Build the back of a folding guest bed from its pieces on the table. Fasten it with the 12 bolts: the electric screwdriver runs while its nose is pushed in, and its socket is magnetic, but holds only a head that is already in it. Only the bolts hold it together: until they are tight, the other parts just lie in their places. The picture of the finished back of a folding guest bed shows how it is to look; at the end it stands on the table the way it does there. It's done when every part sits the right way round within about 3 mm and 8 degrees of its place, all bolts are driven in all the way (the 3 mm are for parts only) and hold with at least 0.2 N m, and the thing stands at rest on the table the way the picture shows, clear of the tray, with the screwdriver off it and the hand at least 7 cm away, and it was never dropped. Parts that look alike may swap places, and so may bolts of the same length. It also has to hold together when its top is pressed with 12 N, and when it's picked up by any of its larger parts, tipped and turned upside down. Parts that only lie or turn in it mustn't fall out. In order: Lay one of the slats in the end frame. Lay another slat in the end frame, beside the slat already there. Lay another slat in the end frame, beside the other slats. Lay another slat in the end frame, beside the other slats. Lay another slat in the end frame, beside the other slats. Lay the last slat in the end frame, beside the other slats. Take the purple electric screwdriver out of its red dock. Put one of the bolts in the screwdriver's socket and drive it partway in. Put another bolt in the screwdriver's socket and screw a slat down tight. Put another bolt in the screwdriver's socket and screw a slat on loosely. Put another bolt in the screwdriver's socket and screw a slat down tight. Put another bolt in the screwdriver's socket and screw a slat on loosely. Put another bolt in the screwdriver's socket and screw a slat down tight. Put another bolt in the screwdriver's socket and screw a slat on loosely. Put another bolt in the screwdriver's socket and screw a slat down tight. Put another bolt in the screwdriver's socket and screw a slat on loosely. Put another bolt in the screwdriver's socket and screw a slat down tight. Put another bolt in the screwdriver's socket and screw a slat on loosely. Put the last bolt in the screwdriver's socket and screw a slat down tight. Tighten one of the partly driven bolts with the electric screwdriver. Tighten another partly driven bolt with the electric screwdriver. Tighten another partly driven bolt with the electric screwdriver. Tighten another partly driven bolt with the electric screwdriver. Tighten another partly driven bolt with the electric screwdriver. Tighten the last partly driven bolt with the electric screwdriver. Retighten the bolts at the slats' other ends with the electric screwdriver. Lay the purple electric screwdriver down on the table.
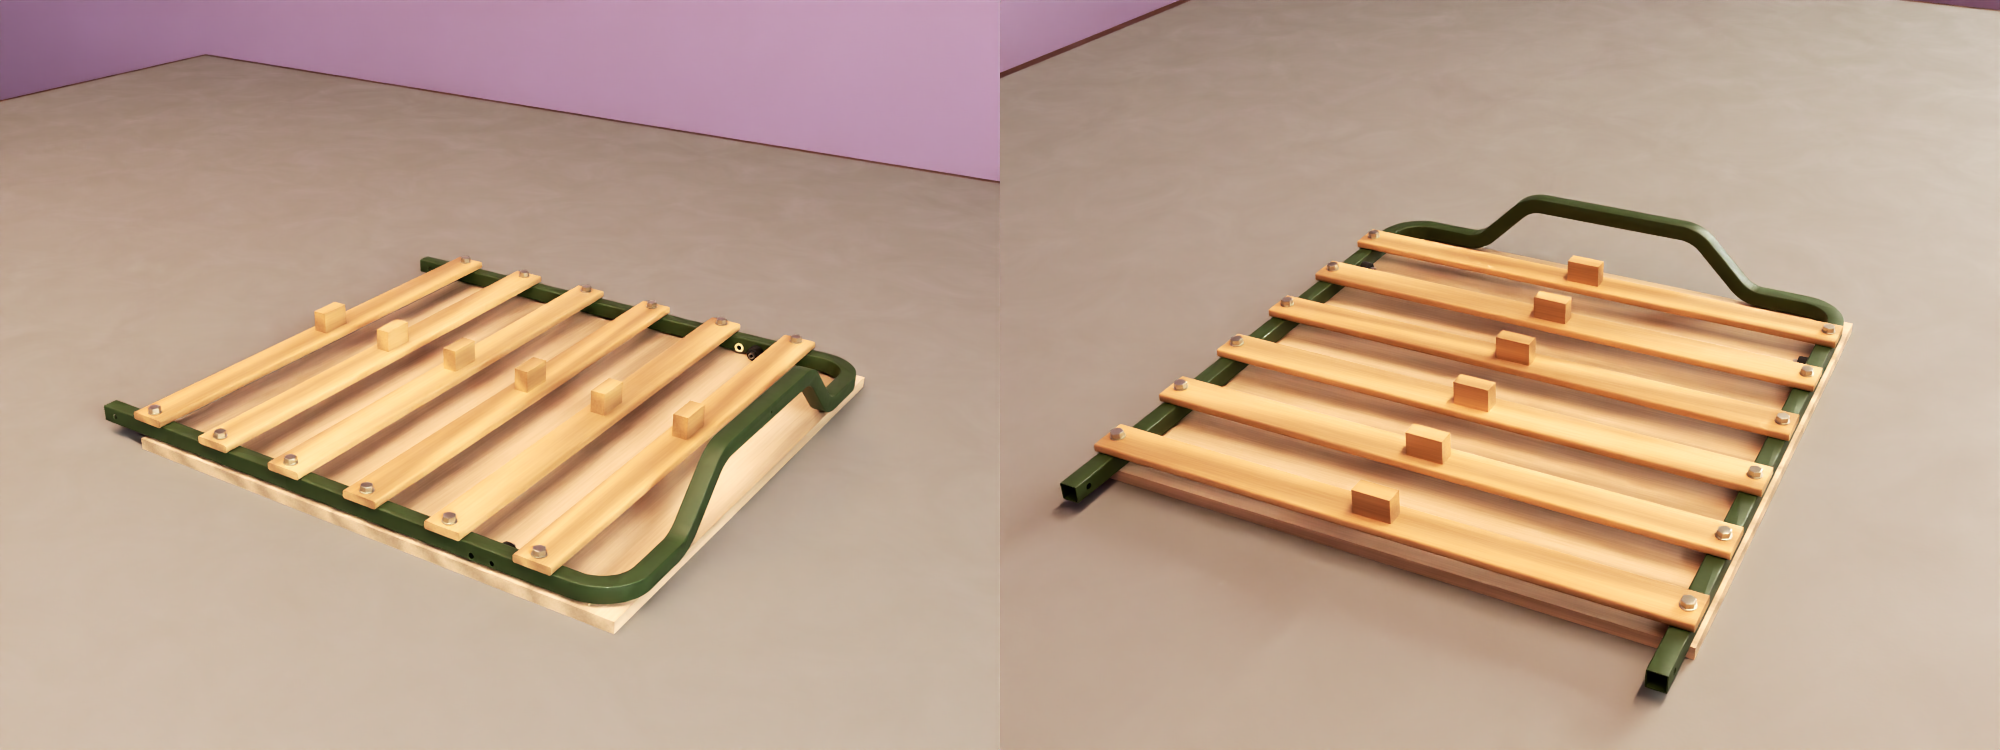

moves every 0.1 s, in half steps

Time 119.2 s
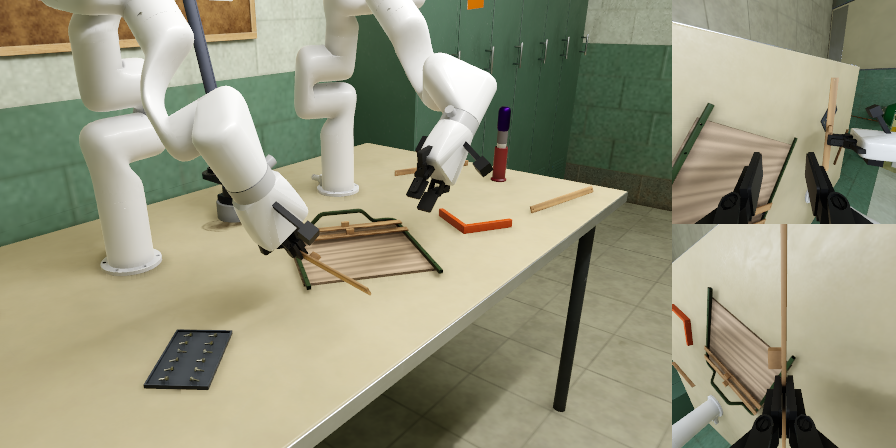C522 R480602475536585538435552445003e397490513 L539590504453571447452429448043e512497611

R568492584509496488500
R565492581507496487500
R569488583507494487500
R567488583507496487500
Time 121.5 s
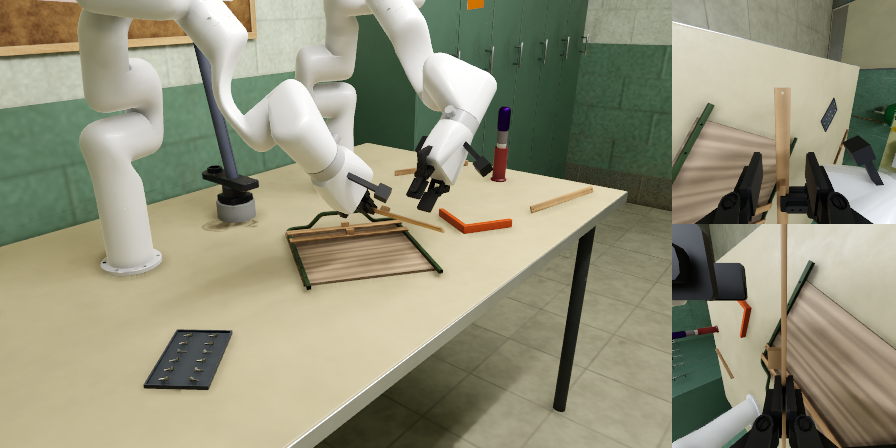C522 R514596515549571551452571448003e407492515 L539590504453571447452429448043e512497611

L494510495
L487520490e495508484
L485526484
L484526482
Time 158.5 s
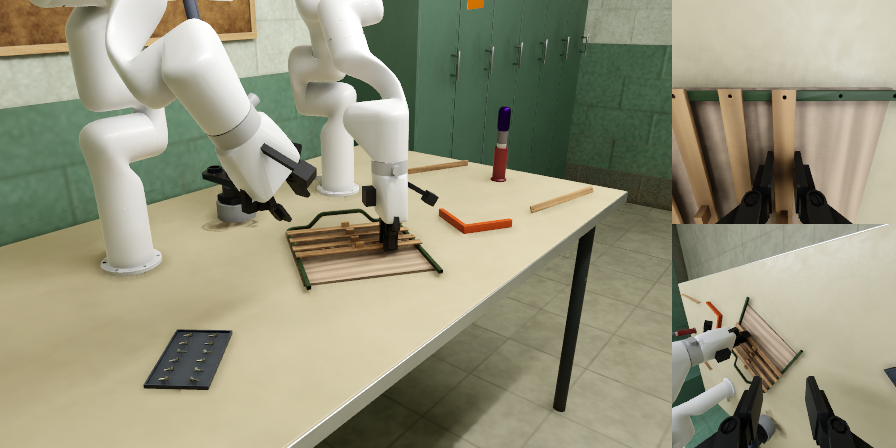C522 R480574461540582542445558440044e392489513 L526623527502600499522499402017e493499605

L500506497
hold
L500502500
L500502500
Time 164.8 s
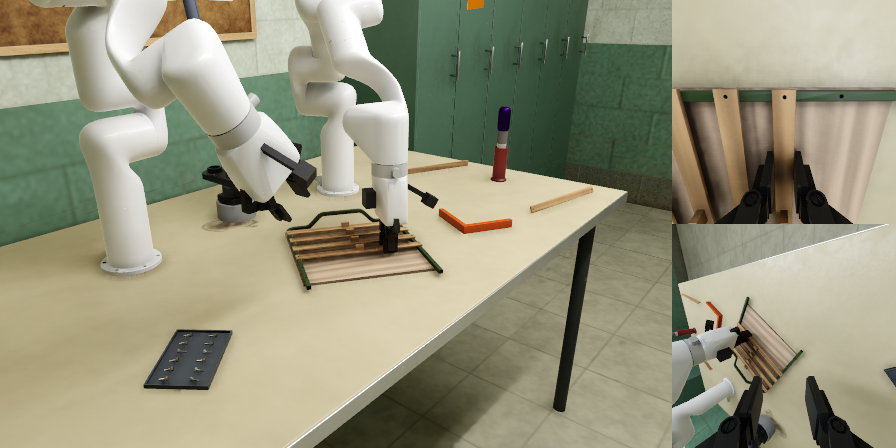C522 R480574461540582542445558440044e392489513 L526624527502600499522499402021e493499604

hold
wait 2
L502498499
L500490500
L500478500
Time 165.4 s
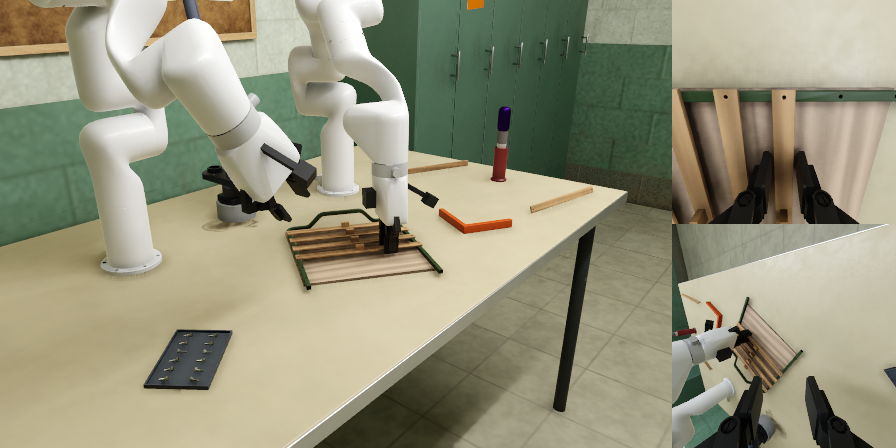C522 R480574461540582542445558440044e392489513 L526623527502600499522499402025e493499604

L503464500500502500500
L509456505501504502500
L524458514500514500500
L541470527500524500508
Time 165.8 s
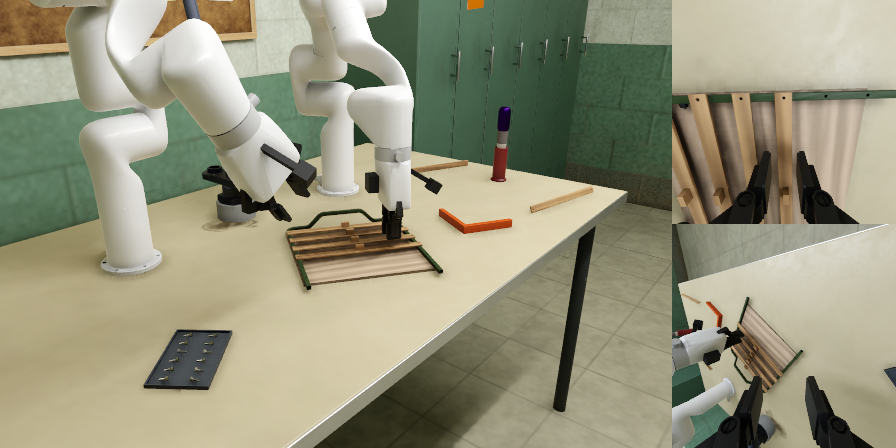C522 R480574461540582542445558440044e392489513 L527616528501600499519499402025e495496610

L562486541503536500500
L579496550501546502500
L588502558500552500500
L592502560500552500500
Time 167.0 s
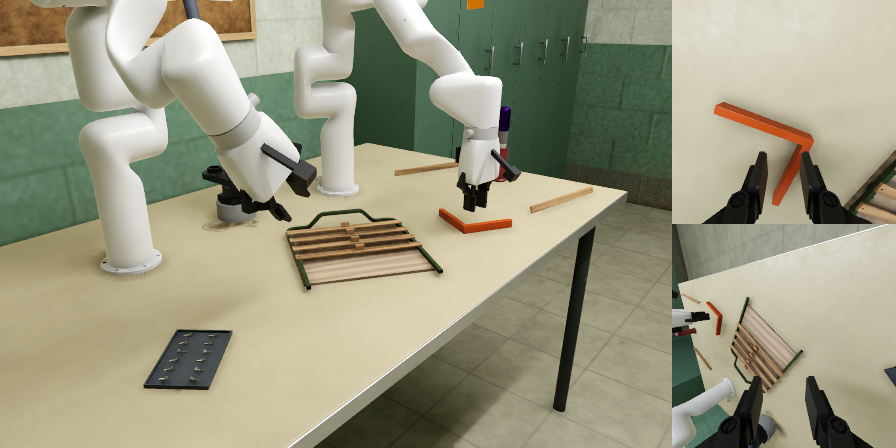C522 R480574461540582542445558440044e392489513 L583613563500600499419499441033e512495616

L592500560500554500500
L595498558499554498500
L591502559499554498500
L591502559500554500500
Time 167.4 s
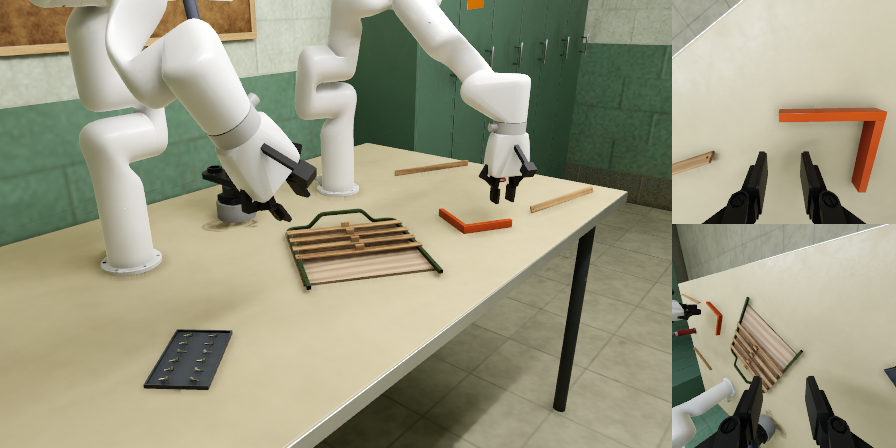C522 R480574461540582542445558440044e392489513 L602613575500600498403499478033e521498613

L592500560500552500500
L591502559500554500500
L592504563499556498500
L589504560499554498500
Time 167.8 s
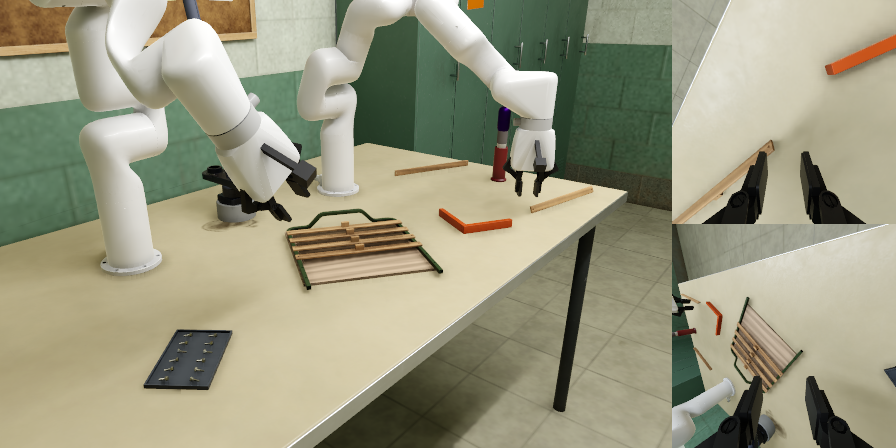C522 R480574461540582542445558440044e392489513 L622614588499600499402499518033e532503613

L589502560500552500500e556534504
L589504560500554500500
L591504559499554498500
L591504561500554500500
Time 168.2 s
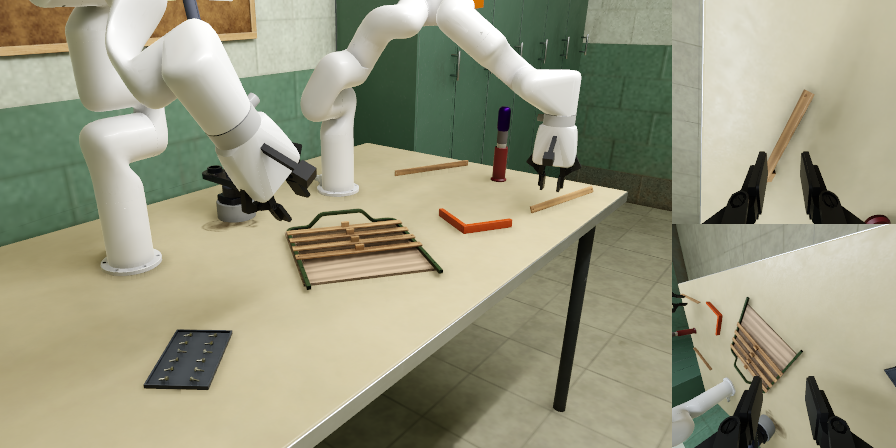C522 R480574461540582542445558440044e392489513 L641615600499600499416499554033e545511615

L584502556500552500500
L577500554499546498500
L559500540499534498500
L540500525500522500500
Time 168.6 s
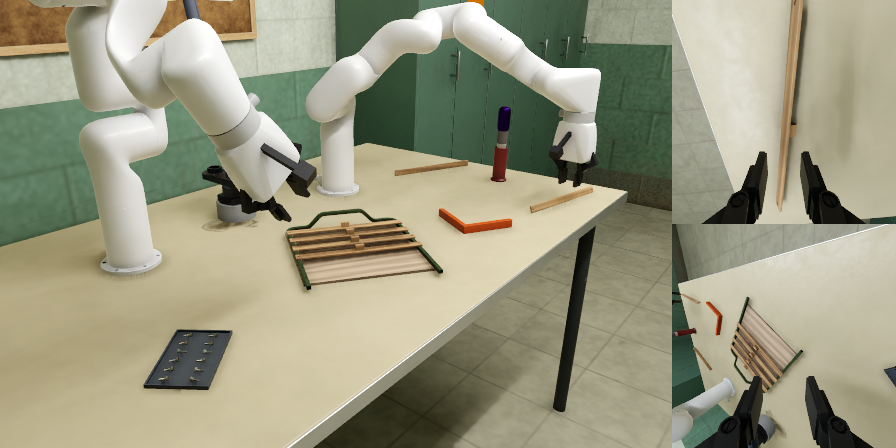C522 R480574461540582542445558440044e392489513 L657615611498600500438499578033e556521621

L522500508500512500500
hold
L502500499
hold
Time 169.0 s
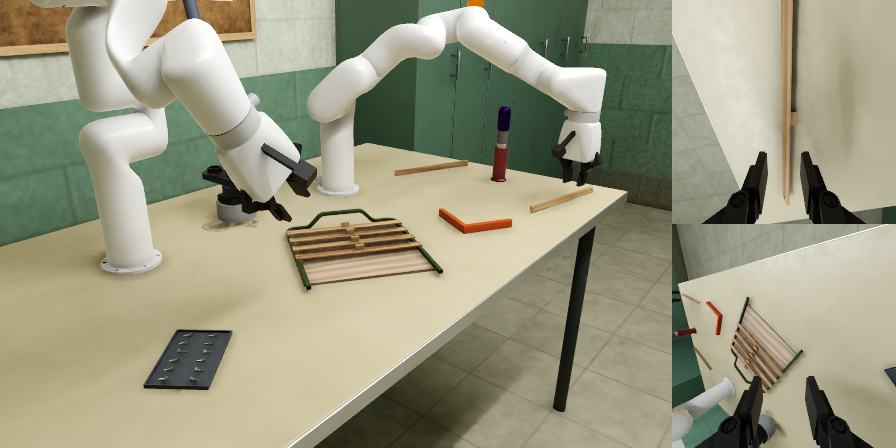C522 R480574461540582542445558440044e392489513 L660615612498600500442499581033e559524622

hold
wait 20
L500502500
L500508500
L500516500
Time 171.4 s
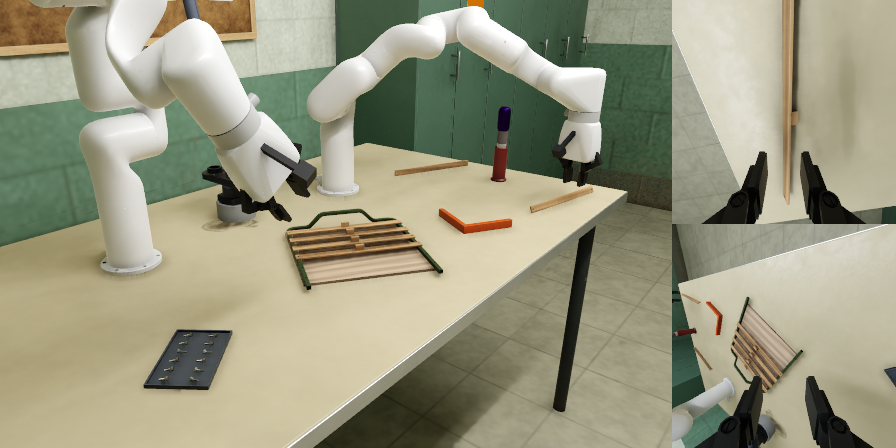C522 R480574461540582542445558440044e392489513 L660616612499600500442499581033e559524622

L497528500
L499534498
L499536498
L500530500
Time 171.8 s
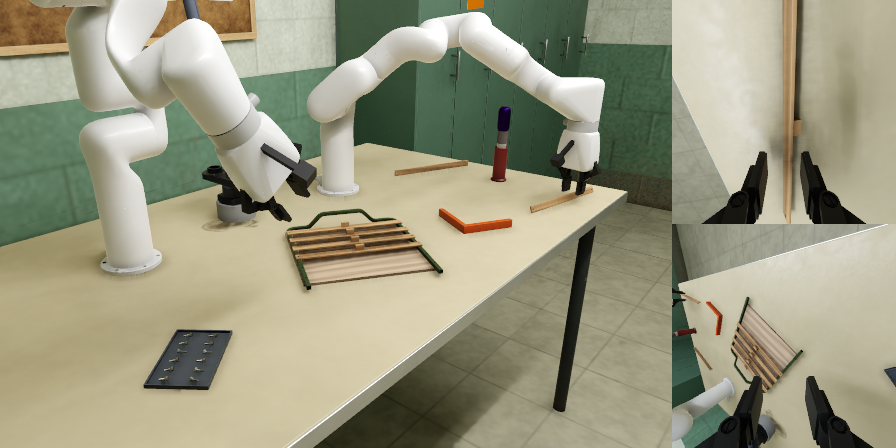C522 R480574461540582542445558440044e392489513 L660621612498600500442499581033e560526622

L501520502
L501512502
L500506500
L500500500
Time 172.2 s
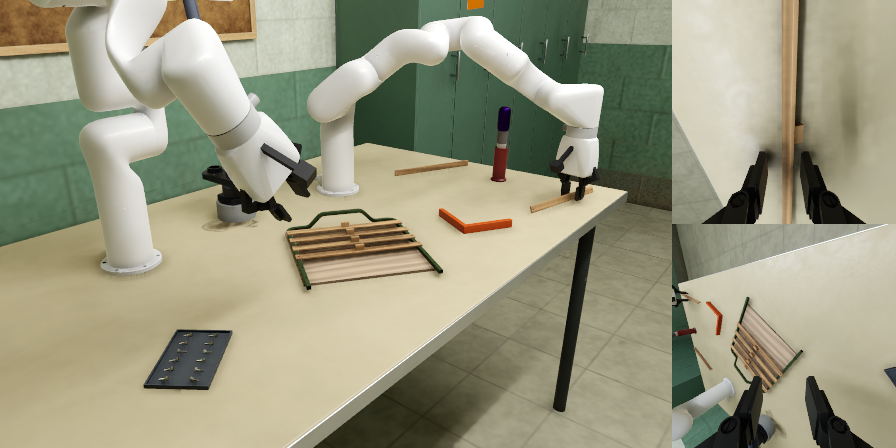C522 R480574461540582542445558440044e392489513 L660625612498600500442499581033e561528622

L500500500499500498466
hold
L500500500500500500500
hold
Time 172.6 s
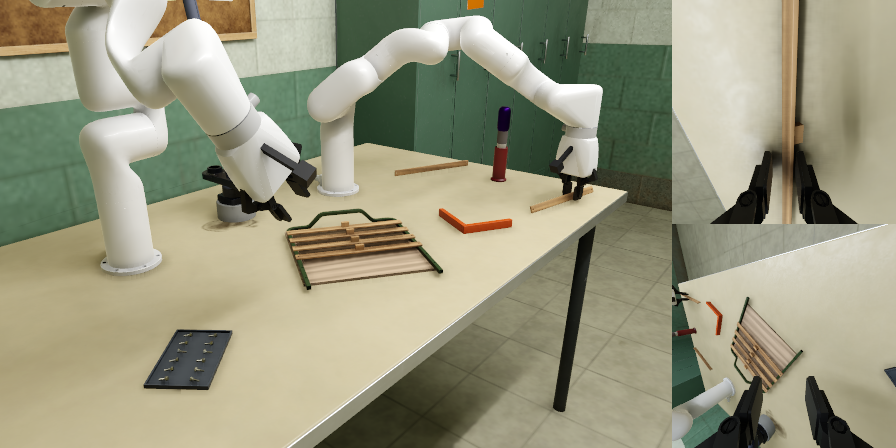C522 R480574461540582542445558440044e392489513 L660625612499600500442500581019e560527622

hold
hold
hold
hold
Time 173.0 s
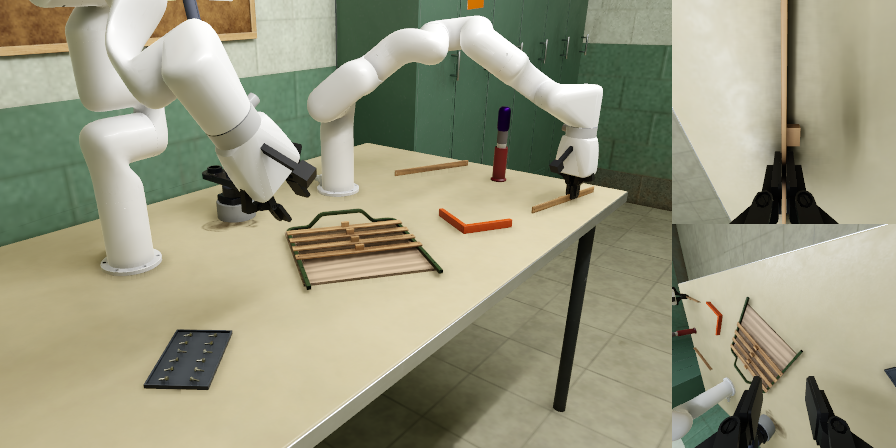C522 R480574461540582542445558440044e392489513 L660625612499600500442499581003e561527622

hold
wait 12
R505502504 L500494500
R516504511502500499500 L500484500
R536510523503500498500 L502468499
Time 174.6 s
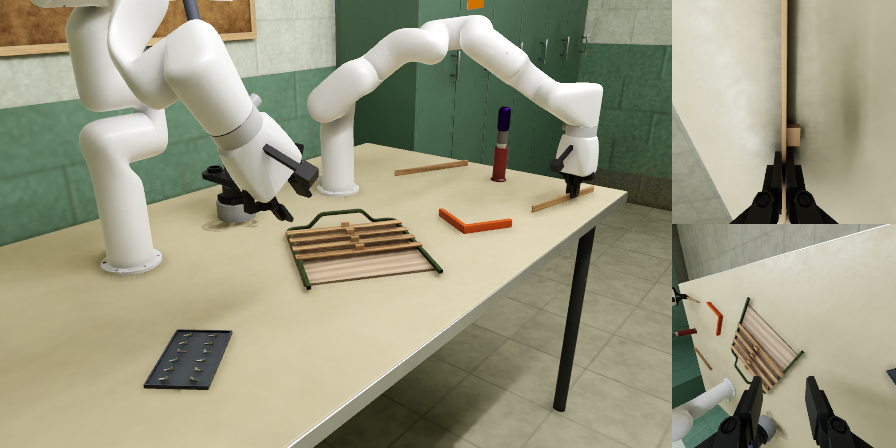C522 R481575462540581542445558440044e393489513 L660624612499600500442500581003e560527622

R553518532505500496500 L499454498e488484494
R564524544505500496500 L488446491498496501500
R576526552505500494500 L472448481498490504500
R585524558507500492500 L454462470495484506500
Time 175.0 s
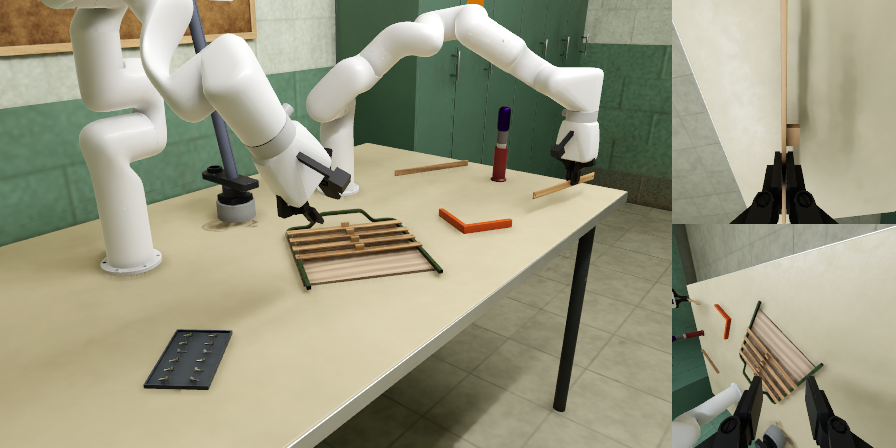C522 R495579470543578545447562442044e399490511 L658614610498600499439500579003e556521621

R584526556507502492500 L436476456493478508500
R584526556505502494500 L424484448493472511500
R585528558505500494500 L418488440491470512500
R580528554505500494500 L415490442493470513500
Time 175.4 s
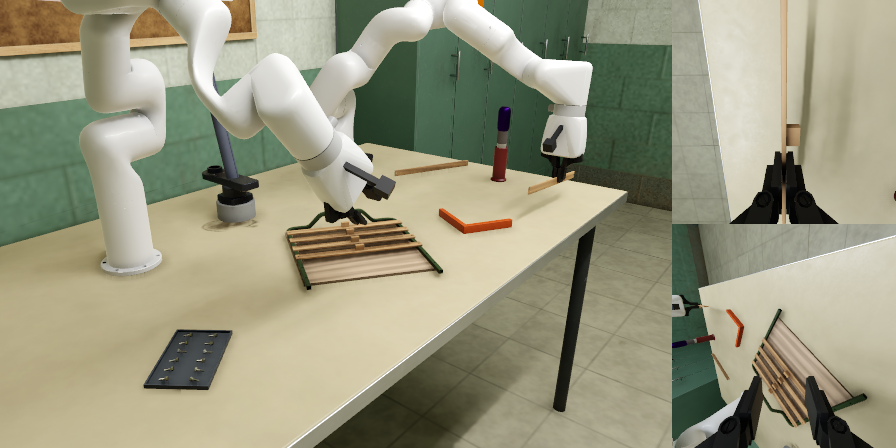C522 R513585482546574549450567445044e408493508 L642610600493599492425499566003e547511620

R575526548505500494500 L411492440493470513500
R561518536505502494500 L409492439493470513500
R541512527 L409494444494470515500
R521504511 L413494446494470515500
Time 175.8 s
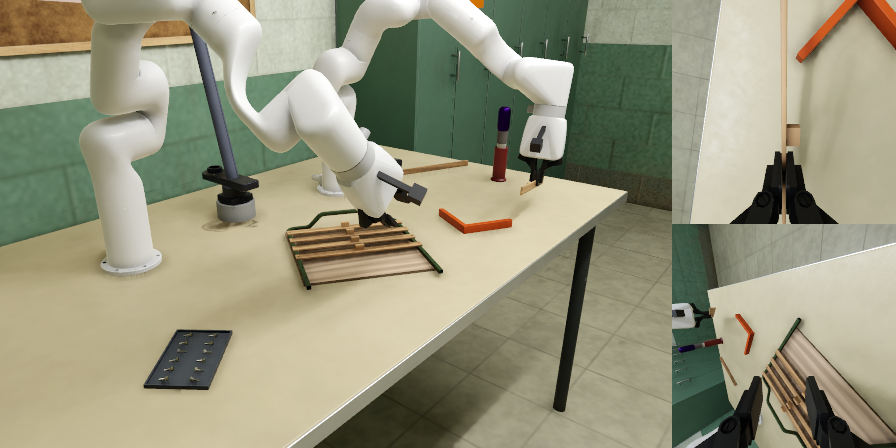C522 R526589490549571551452570448044e416497507 L623608588486598485413495548003e537503620

L411496440494470515500
R501502502 L411494437495470516500
R499500498502500499500 L412490439495472516500
R500500500 L412486439495470516500
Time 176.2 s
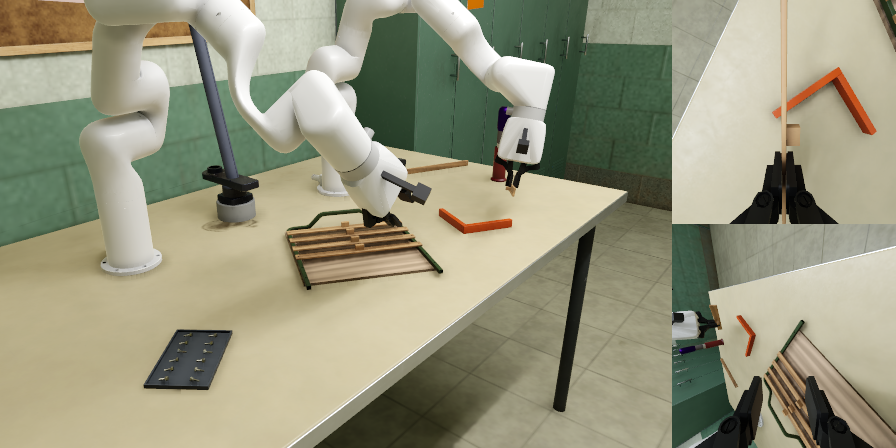C522 R527589491549570551452571448044e417497507 L604606575479595477405486528003e528498621

R500500497500500500500 L413488441498472517500
R500500500 L411490440496472518500
L413490441496472518500
L415488439498472520500
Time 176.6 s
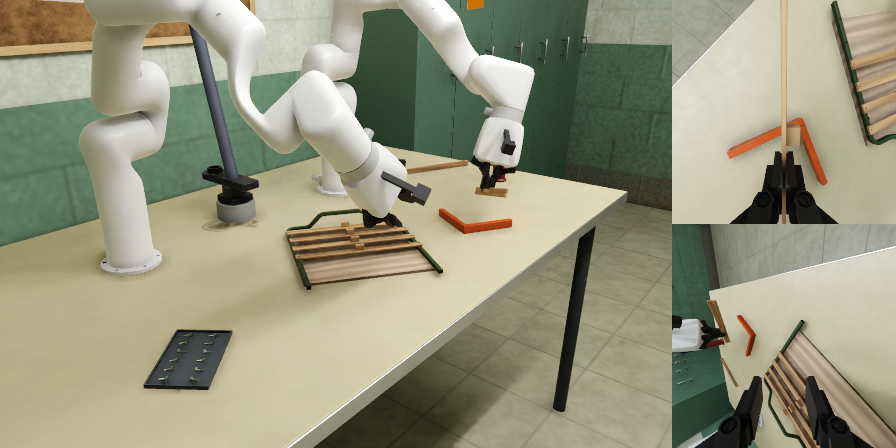C522 R527589491549570551452571448044e417497506 L585604563473591470404474507003e521494624

L414488438499474518500
L416490441499474518500
L413490441499472521500
L413490441499472521500
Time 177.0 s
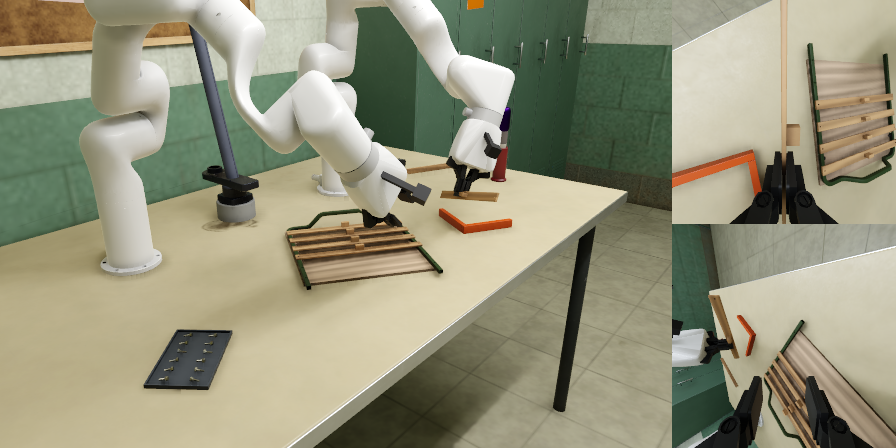C522 R527589491549570551452571448044e417497507 L569602551467588465408462491003e515492626

L419488441500474520500
L419490439500474520500
L414490435500474523500
L410494436500476523500
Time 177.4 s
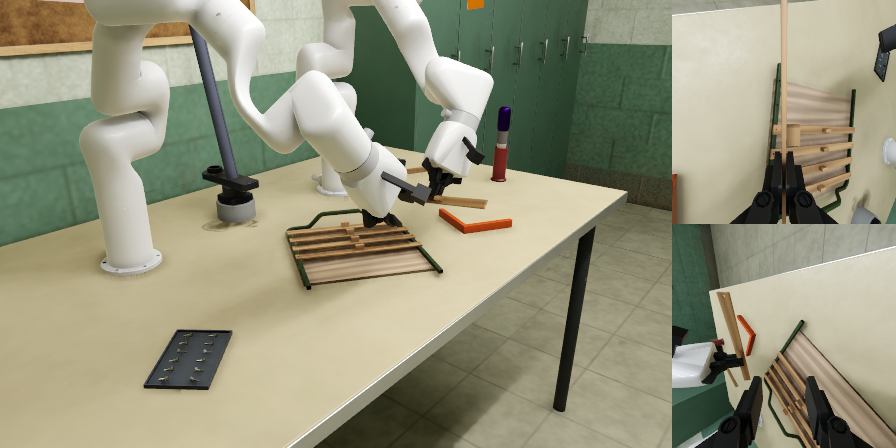C522 R527589491549570551452571448044e417497507 L551600539462582458419449473003e511491626

L415492439502476522500
L409490439503476523500
L411488440503476523500
L417490443502478522500
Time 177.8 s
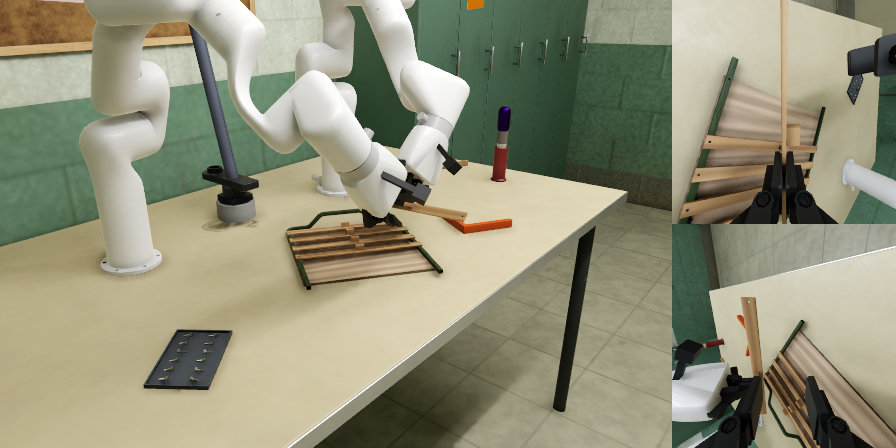C522 R527589491549571551452571448044e417497507 L529598524456576452437436457003e508491624

L426492451502480522500
L439494461501484517500
L458496472501488512500
L479498483
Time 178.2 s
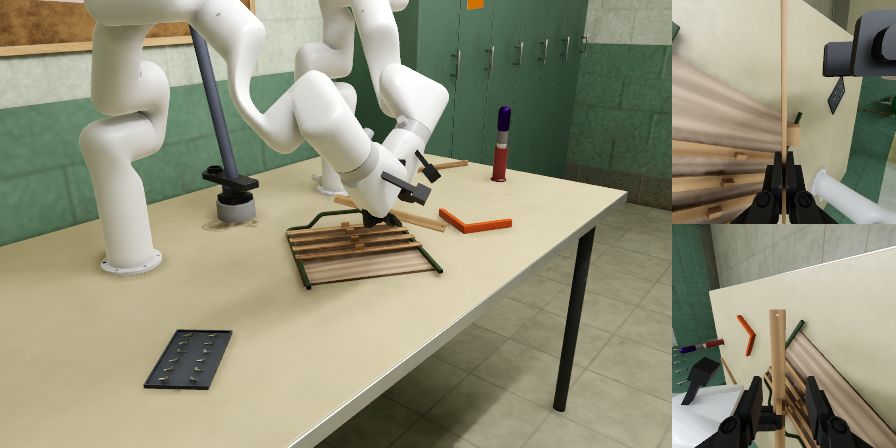C522 R527589491549571551452571448044e417497507 L516597516453571447451429449003e507492622

L492498493500498503500
hold
hold
hold
hold
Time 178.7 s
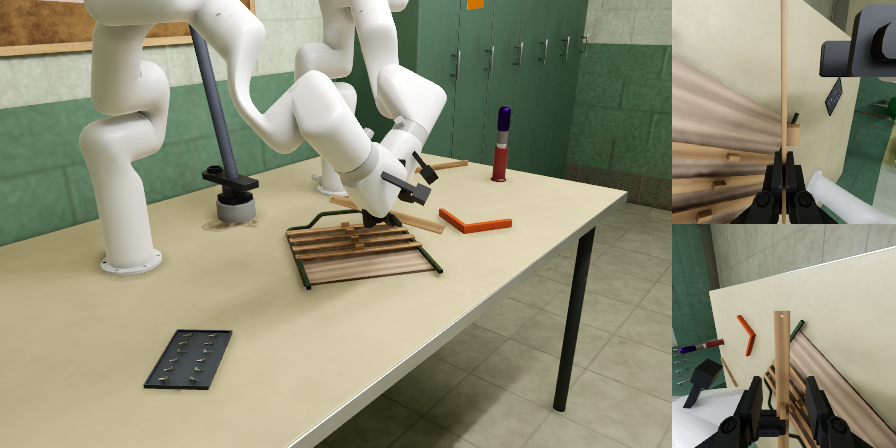C522 R527589491549570551452571448044e417497507 L515596515453570447452429449003e507492622

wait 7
R502502503
R505506506
R508514514
R513520517
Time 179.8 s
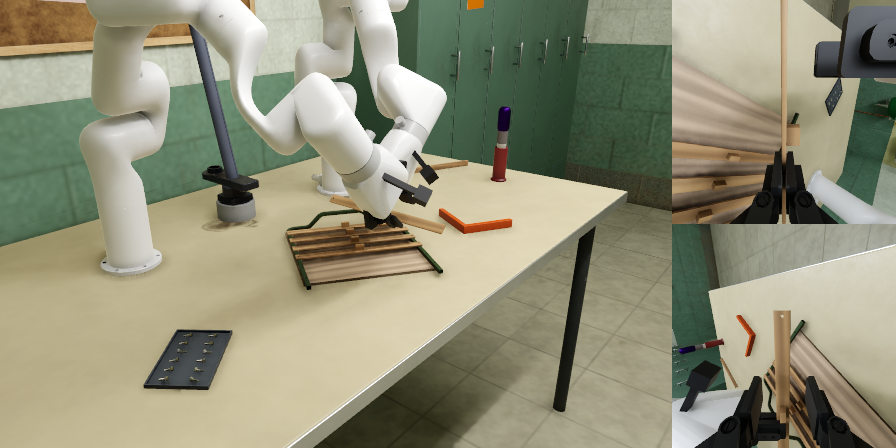C522 R528590492549570551452571448044e418497506 L515596515453570447452429449003e507492622

R517524522
R516522521499502498500
R515518516
R509512508
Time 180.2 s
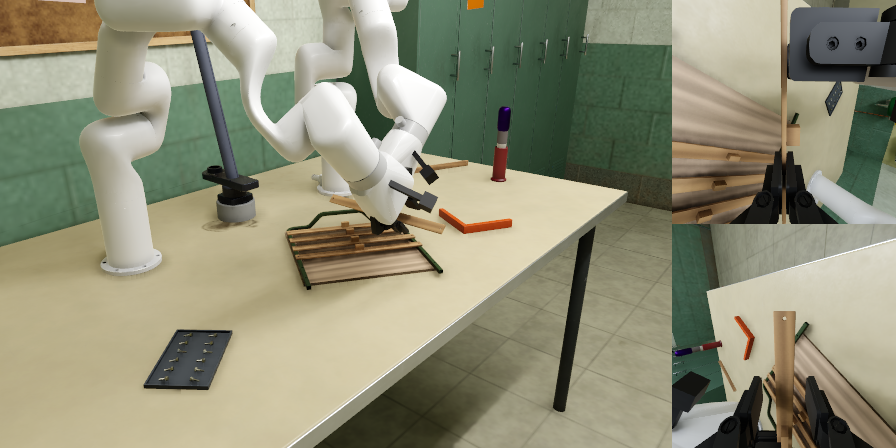C522 R531594496550570551452571448044e421499507 L515596515453570447452429449003e507492622

R504508505
hold
hold
R500500500500500500460
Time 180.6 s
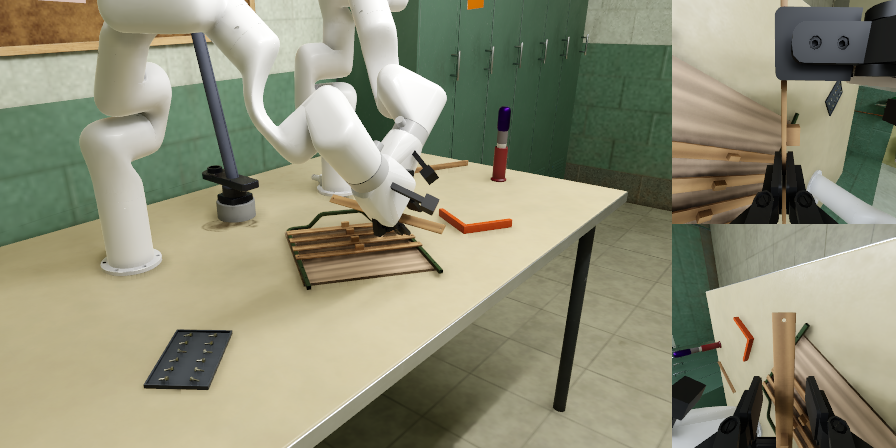C522 R532596497550570551452571448044e422499506 L515596515453570447452429449003e507492622

R500500500500500500460
R500500500500500500460
R500500500500500500462
hold
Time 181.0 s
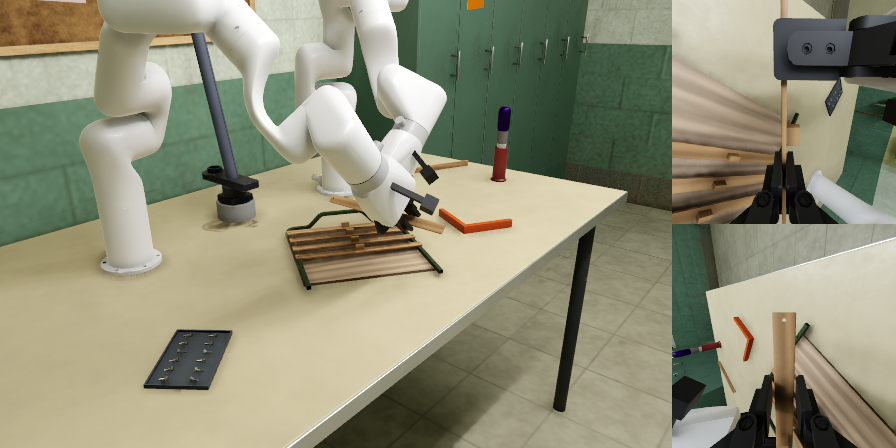C522 R532596497550570551452571448024e422499506 L515596515453570447452429449003e507492622

hold
hold
hold
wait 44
L500500500500500500520
